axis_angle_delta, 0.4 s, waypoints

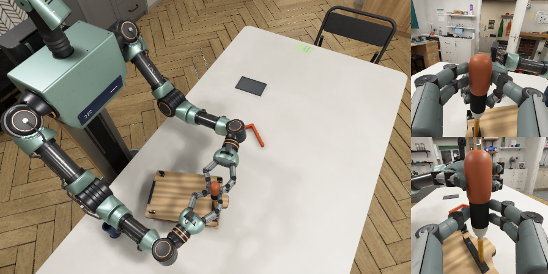R 640 -75 206, 16 99 -2, 99 -16 1, 24, tips 0 -21 145, 12 20 146, -12 20 146. L 641 -59 254, 18 -98 0, -98 -18 2, 27, tips 0 23 145, 12 -21 146, -12 -21 146. Base. Camera 833 -365 1088, -32 46 -83, 86 51 -5

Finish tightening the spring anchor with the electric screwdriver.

right position: 0.0 0.0 0.1; rotation: 0.00 0.04 1.00 1.7; gripper: 3.5; thumb: 0.0 -0.7 0.0; index: 0.0 0.8 0.0; middle: 0.0 0.8 0.0
left position: 0.0 0.0 0.2; rotation: 0.00 0.03 1.00 1.9; gripper: 1.3; thumb: 0.0 -3.2 -1.5; index: 0.0 2.6 -1.1; middle: 0.0 2.7 -1.2
base: 0.0 0.0 0.0
